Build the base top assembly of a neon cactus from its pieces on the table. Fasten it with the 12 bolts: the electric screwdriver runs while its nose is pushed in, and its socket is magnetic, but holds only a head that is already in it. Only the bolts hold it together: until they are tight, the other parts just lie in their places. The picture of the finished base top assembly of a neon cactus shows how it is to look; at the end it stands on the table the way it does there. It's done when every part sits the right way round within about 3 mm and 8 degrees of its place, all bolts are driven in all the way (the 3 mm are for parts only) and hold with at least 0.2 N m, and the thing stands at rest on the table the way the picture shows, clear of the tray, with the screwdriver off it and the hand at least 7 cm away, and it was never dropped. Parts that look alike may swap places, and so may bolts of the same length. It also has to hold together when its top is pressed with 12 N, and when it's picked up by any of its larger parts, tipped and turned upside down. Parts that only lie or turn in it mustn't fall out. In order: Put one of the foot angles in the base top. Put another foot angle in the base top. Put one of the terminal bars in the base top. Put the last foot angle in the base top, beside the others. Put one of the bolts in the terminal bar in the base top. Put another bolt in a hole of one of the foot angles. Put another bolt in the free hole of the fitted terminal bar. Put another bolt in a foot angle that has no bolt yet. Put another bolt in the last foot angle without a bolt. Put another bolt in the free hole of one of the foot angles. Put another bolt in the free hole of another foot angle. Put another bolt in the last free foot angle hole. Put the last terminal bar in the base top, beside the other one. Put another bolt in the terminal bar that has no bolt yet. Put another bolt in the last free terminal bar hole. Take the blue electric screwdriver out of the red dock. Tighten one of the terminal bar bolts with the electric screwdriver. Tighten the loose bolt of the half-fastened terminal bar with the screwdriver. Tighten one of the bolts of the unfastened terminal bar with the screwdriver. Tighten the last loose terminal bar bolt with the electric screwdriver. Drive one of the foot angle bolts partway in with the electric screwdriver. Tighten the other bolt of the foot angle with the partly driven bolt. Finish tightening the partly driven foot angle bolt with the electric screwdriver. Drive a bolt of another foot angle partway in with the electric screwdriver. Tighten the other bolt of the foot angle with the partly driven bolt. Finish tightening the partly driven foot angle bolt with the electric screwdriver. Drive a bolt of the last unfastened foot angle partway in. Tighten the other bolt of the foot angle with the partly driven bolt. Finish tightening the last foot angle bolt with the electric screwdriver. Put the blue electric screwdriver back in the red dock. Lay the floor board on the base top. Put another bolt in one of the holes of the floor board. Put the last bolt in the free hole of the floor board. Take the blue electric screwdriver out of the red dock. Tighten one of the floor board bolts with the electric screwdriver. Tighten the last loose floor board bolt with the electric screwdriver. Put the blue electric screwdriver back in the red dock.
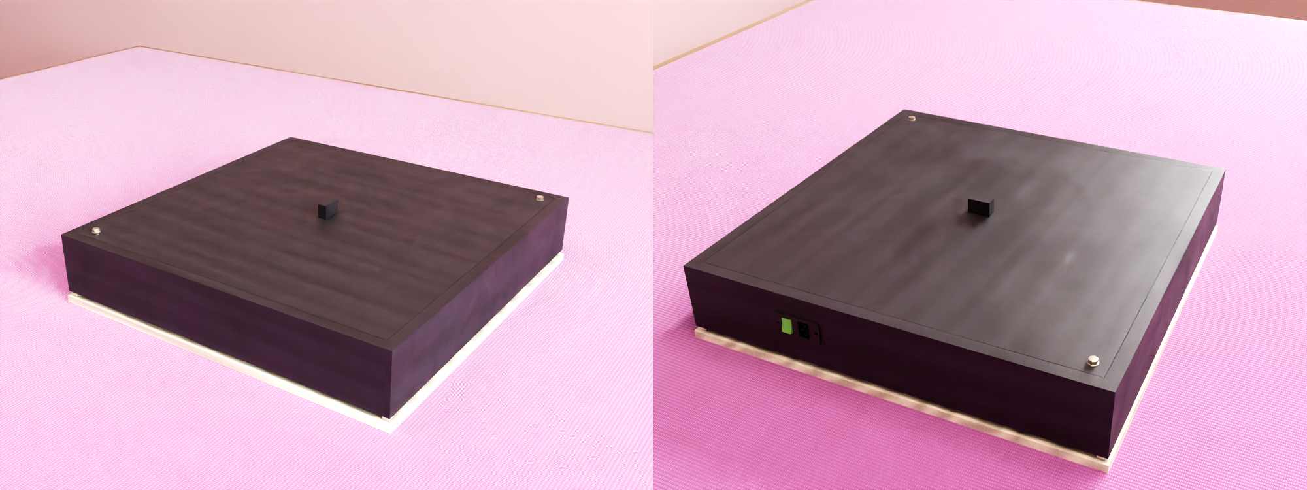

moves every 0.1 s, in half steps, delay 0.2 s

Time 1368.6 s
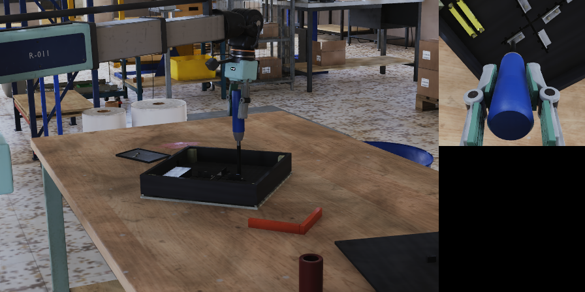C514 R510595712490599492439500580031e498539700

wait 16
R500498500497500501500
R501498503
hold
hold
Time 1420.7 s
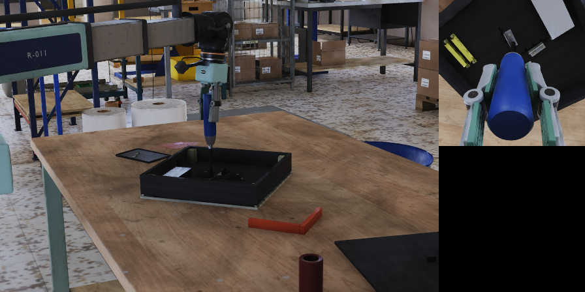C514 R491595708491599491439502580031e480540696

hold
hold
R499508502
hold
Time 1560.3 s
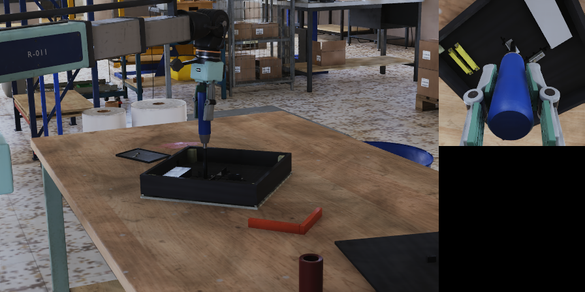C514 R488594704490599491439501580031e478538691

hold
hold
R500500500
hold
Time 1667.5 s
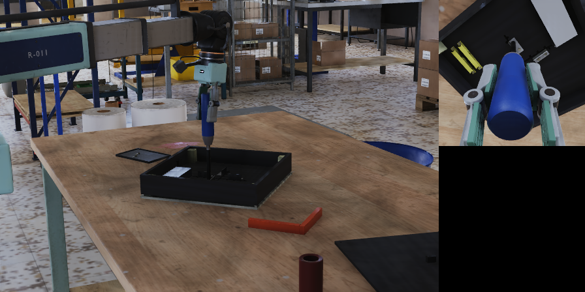C514 R490594703490599491439501580031e479539691

hold
hold
hold
hold
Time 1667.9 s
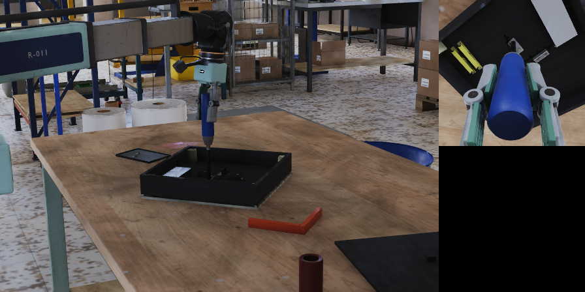C514 R490594703490599491439501580031e479539691

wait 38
R500494500
R500492500
R500486500
R497484501499500497500
R494484499498500495500
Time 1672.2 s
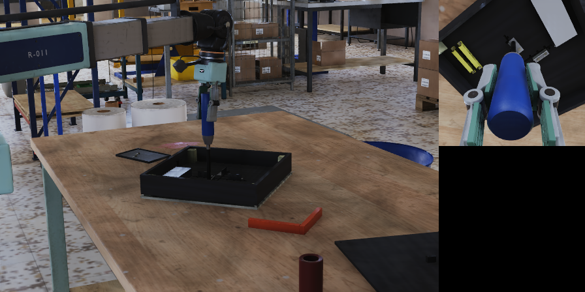C514 R490594703490599491439501580031e479538691

R492486498498500492500
R495490497496500491500
R499496497497500489500
R500500496497500489500
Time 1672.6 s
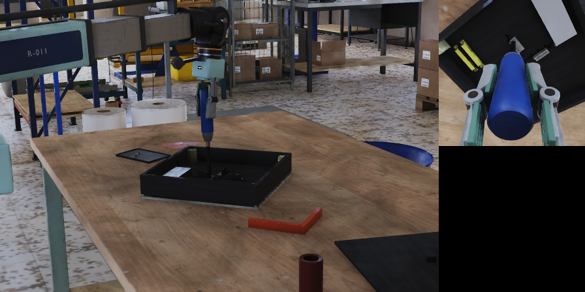C514 R489592703492599490439503580031e478536691

R499504497497500489500
R497508498497500489500
R493510501495500488500
R489510503495500488500
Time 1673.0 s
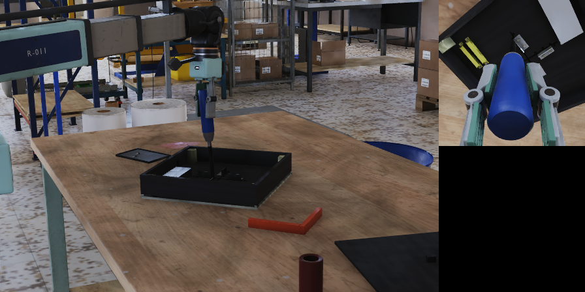C514 R489592702498599488440508579031e475536691

R486508504496500491500
hold
hold
hold
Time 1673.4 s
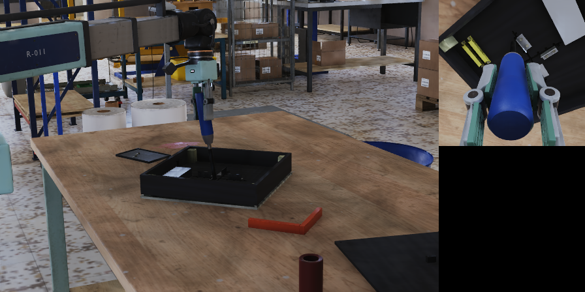C514 R488594703504599486440513579031e470538692

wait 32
R497498501
hold
hold
R497498501
hold
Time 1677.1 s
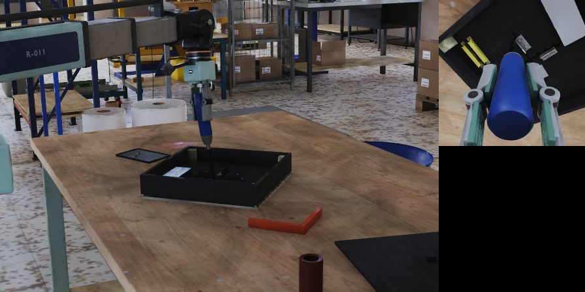C514 R487594703504599486440514579031e469538693

R496498502
hold
hold
hold
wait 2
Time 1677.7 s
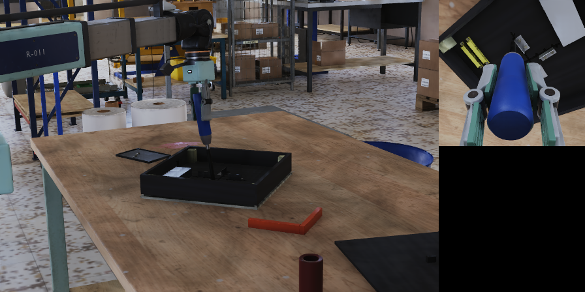C514 R487594703504599486440514579031e469538693

hold
hold
hold
hold
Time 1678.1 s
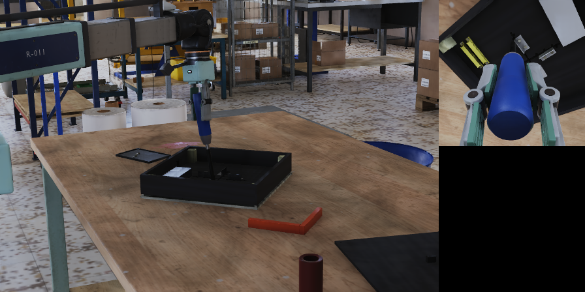C514 R487594703504599486441514579031e469538693

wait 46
R500500500
hold
R500502500
R500504500
R500506500
R500498500
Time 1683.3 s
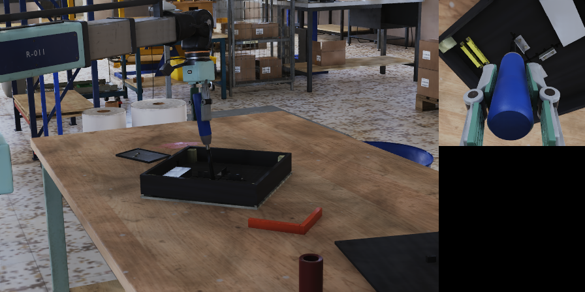C514 R487594703504599486441514579031e469538693

hold
hold
hold
hold
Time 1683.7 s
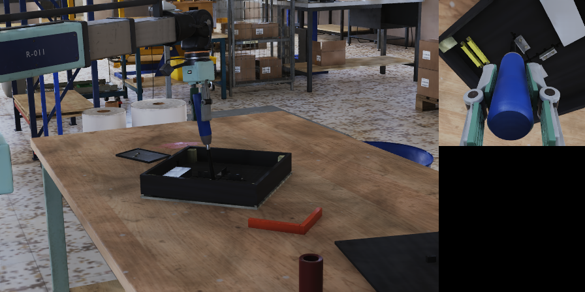C514 R487594703504599486441514579031e468539693

hold
hold
hold
hold
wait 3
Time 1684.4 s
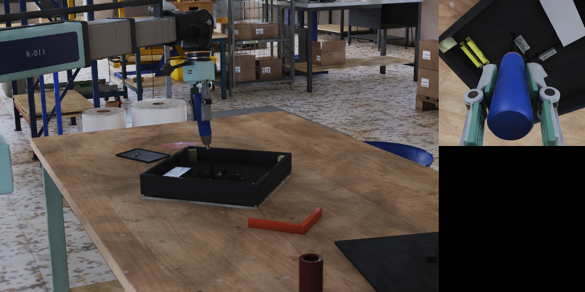C514 R487594703504599486441514579031e469538693

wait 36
R500496500
R501496498
R504496498
R506496497
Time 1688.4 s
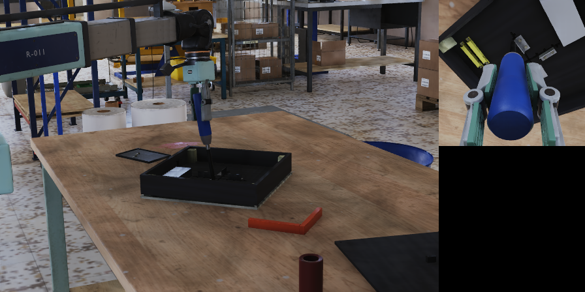C514 R487594703504599486441514579031e469538693

R510498494502500504500
R512498491503500506500
R515500490504500509500
R515502490503500511500
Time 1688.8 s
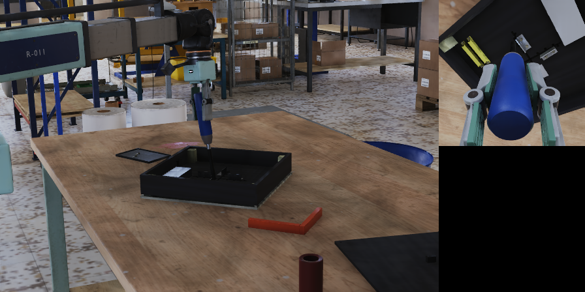C514 R488594703504599486440513579031e470538692

R514504492503500511500
R514506492505500512500
R516506493506500510500
R515506494506500510500
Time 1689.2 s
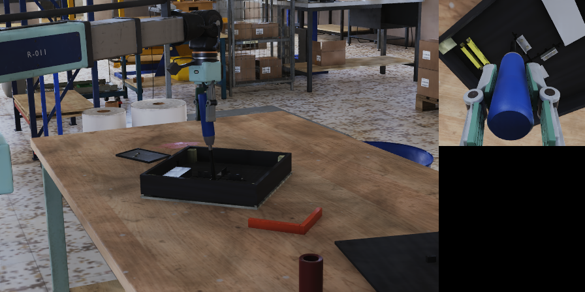C514 R490594702498599488440509579031e474538690

R515506494504500509500
R512504495504500509500
R509502496
hold
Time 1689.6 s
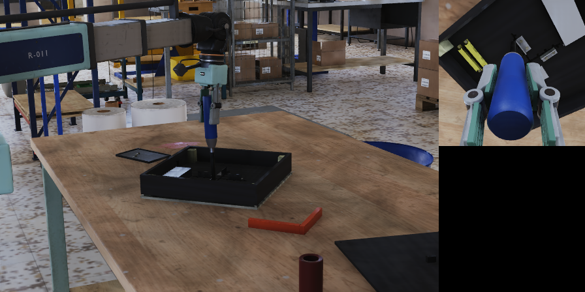C514 R492596701493599491440503580031e479539688

hold
hold
hold
hold
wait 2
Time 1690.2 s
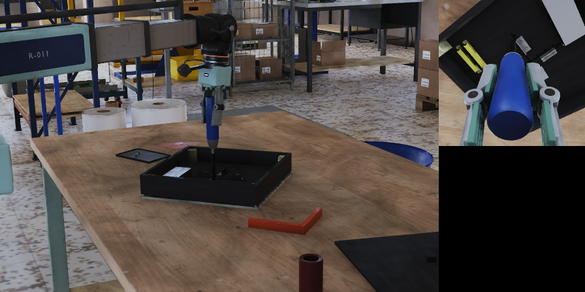C514 R493596700490599492439500580031e481540687

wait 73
R498498499
hold
R496498500
hold
hold
R497498501
R497498501
hold
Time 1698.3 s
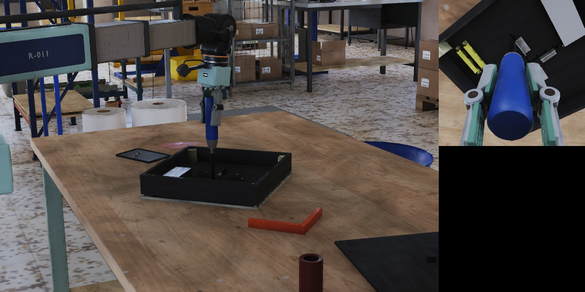C514 R493596700490599492439500580031e481540687

R497498501
hold
hold
hold
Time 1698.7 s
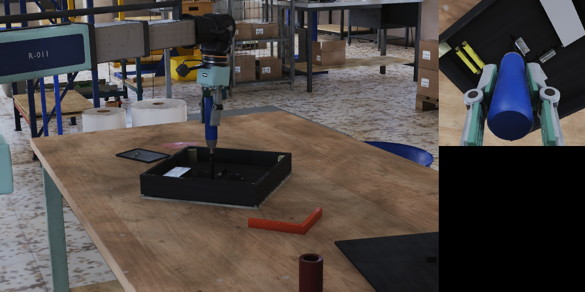C514 R492596700490599492439500580031e481540687

hold
hold
hold
hold
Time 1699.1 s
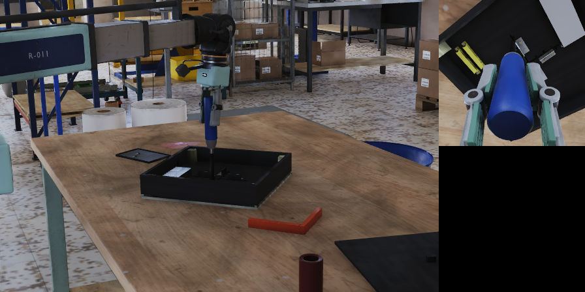C514 R492596700490599492439500580031e480540688

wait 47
R501498498
hold
R504496498
hold
R503492499
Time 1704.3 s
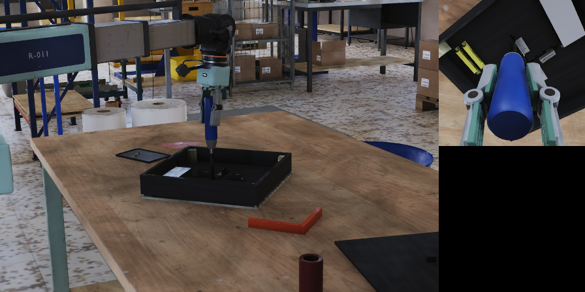C514 R492596700490599492439500580031e481540687

R501490498
R501484498
R500480500
R499480502
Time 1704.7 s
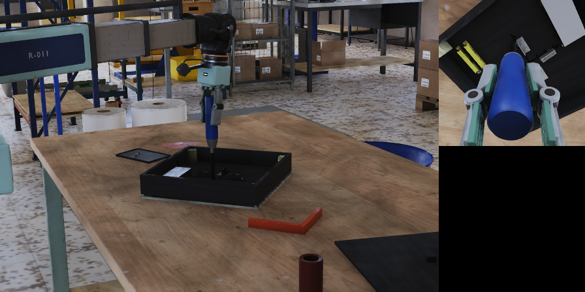C514 R493595700490599492439500580031e481539687

R496480502
R495486504
R495490504
hold
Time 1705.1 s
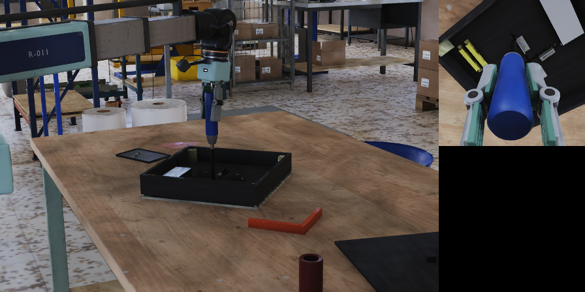C514 R493593700490599492439500580031e481537687

hold
hold
hold
hold
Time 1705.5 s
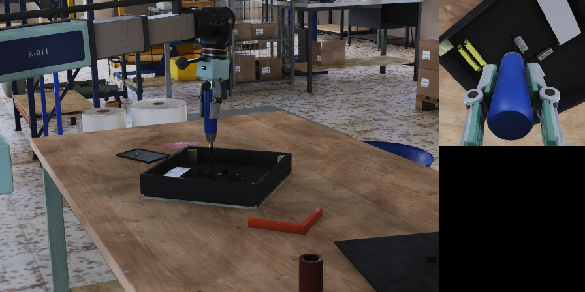C514 R492592701490599492439500580031e480536688

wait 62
R495498504
R491500508
R488500514
R488500514
R489500512
R491502508
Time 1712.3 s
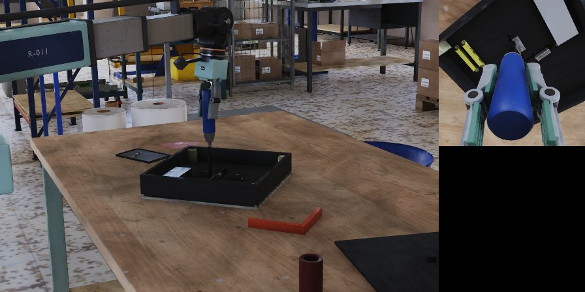C514 R491592702490599492439500580031e479536689

R494506506
R496508502
R499508502
hold
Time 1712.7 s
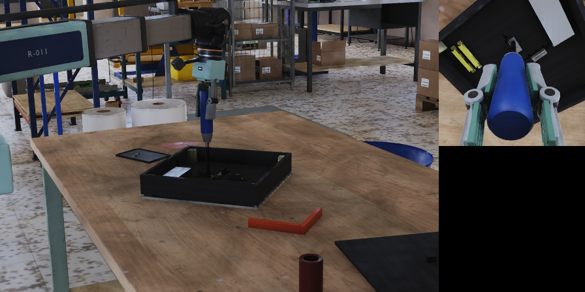C514 R489593703490599492439500580031e478537690

R500502500
R500500500
hold
hold
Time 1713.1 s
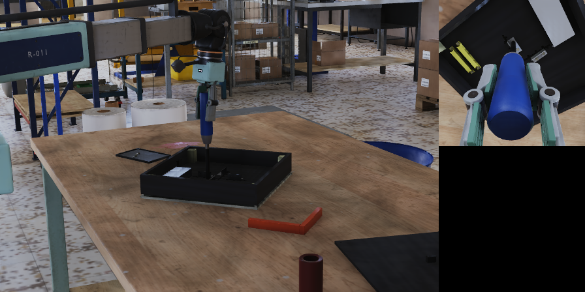C514 R489594703490599492439500580031e478538690

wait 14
R501498503497500501500
hold
hold
hold
hold
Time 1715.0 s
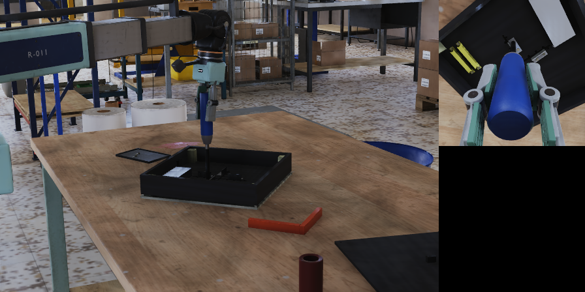C514 R489594704490599491439501580031e478538691

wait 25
R500500500
hold
R500502500
hold
R500502500
hold
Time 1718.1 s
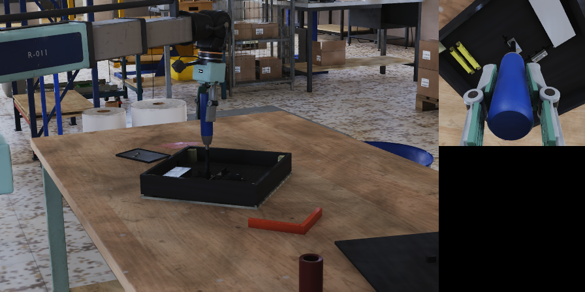C514 R489594704490599491439501580031e478538691

R500502500
hold
hold
hold
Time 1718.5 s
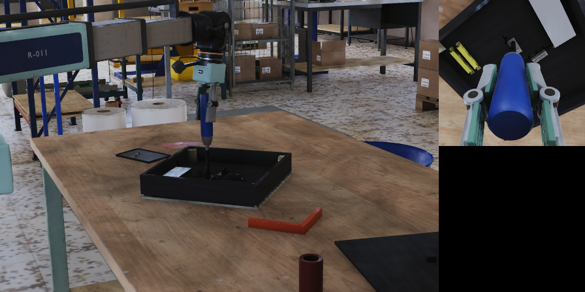C514 R489595704490599491439501580031e479539691

hold
hold
hold
hold
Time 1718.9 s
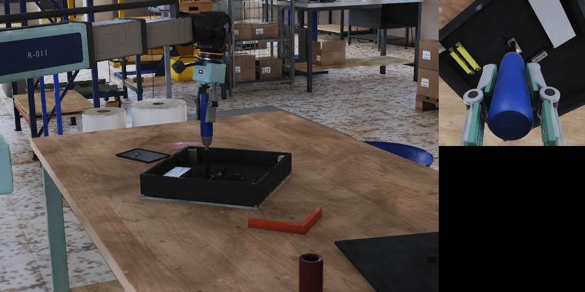C514 R489595704489599491439501580031e479539691

hold
hold
hold
hold
